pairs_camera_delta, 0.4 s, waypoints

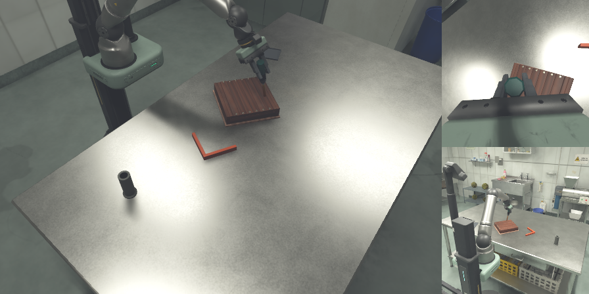R 159 -279 1228, 47 76 46, -78 59 -18, 28. Base. Camera 933, 0 -66 -75

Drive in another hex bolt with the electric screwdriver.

position x=-2 y=-80 z=+60 rotation rx=-5.7 ry=-5.4 rz=+5.0 grip=-28 | base forward=+0 left=+0 turn_left=+0.0
